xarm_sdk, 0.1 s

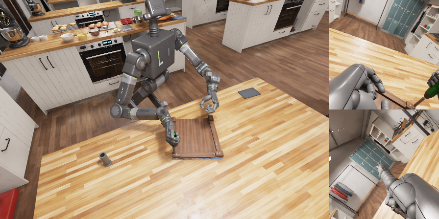R 511 -459 223, 100 3 -2, 3 -100 2, 0, tips 65 95 80, 22 41 70, 5 40 70, -11 38 70, -28 44 74. L 494 -222 208, -30 -82 -49, -95 32 3, 4, tips 18 -33 106, 18 -61 108, 6 -43 74, -10 -41 66, -22 -39 59. Base. Camera 724 -846 850, -46 56 -69, 81 58 -7
right.set_servo_cartesian([511.1, -458.6, 222.7, 125.9, -88.3, 55.9])
right.set_gripper_position(0)
right.move_thumb(65.0, 95.5, 79.7)
right.move_index(21.6, 40.8, 69.7)
right.move_middle(5.4, 40.4, 70.4)
right.move_ring(-11.1, 37.8, 69.8)
right.move_little(-28.5, 43.8, 73.8)
left.set_servo_cartesian([494.2, -221.9, 208.3, 176.3, -60.6, -105.7])
left.set_gripper_position(38)
left.move_thumb(17.7, -33.0, 105.9)
left.move_index(18.5, -61.2, 107.8)
left.move_middle(6.4, -43.4, 74.1)
left.move_ring(-9.7, -40.7, 65.7)
left.move_little(-21.6, -39.2, 59.2)
base.move(0.0, 0.0, 0.0)

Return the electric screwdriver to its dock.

right.set_servo_cartesian([511.0, -458.8, 222.3, 133.5, -88.1, 48.2])
right.move_thumb(63.9, 95.6, 80.0)
right.move_index(21.8, 41.7, 65.7)
right.move_middle(5.4, 41.4, 66.4)
right.move_ring(-11.3, 38.8, 66.9)
right.move_little(-28.6, 44.3, 72.4)
left.set_servo_cartesian([494.1, -221.8, 207.9, 176.2, -60.6, -105.6])
left.set_gripper_position(37)
left.move_thumb(17.7, -33.1, 106.0)
left.move_index(18.4, -61.1, 107.7)
left.move_middle(6.6, -43.7, 73.6)
left.move_ring(-9.8, -40.5, 65.2)
left.move_little(-21.5, -39.2, 58.7)
